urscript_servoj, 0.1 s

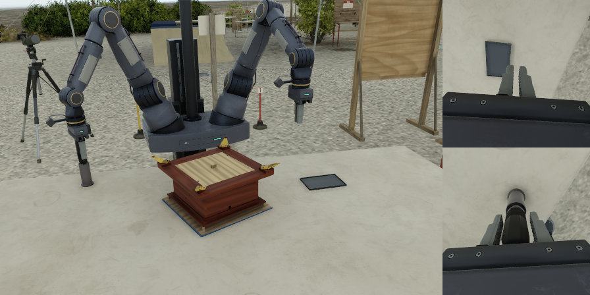R joints 24 11 -40 118 -3 36 12, 214 -497 130, 1 0 -100, -95 -30 -1, 44. L joints -7 22 -15 95 -16 63 85, 464 291 242, 0 -1 -100, -100 10 0, 8. Torso joints 515. Base. Camera 1624 -367 659, -89 27 -37, 30 95 -3
servoj([0.4195, 0.1926, -0.6917, 2.0620, -0.0564, 0.6201, 0.2175]) # right
rq_move(153) # right
servoj([-0.1299, 0.3753, -0.2686, 1.6508, -0.2790, 1.0969, 1.4818]) # left
rq_move(235) # left
set_torso([0.515])
set_base([0.000, 0.000, 0.0000])

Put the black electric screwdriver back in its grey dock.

servoj([0.4200, 0.1930, -0.6921, 2.0602, -0.0569, 0.6220, 0.2172]) # right
rq_move(122) # right
rq_move(234) # left
set_base([0.000, 0.000, -0.0004])
